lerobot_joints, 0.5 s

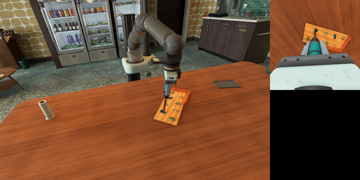R joints 2 56 8 48 -6 82 -67, 709 12 167, -12 -1 -99, -94 33 11, 33. Torso joints 472. Base. Camera 1218 -241 522, -84 15 -53, 22 97 -8
{"j1.pos": 2.0, "j2.pos": 56.5, "j3.pos": 7.5, "j4.pos": 48.1, "j5.pos": -6.4, "j6.pos": 82.5, "j7.pos": -66.6, "grip.pos": 30, "t1.pos": 472.1, "forward.pos": 0.0, "left.pos": 0.0, "turn_left.pos": 0.0}

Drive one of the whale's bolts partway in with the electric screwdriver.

{"j1.pos": 5.1, "j2.pos": 52.8, "j3.pos": 12.5, "j4.pos": 55.5, "j5.pos": -9.4, "j6.pos": 77.0, "j7.pos": -89.1, "grip.pos": 21, "t1.pos": 472.1, "forward.pos": 0.0, "left.pos": 0.0, "turn_left.pos": 0.0}
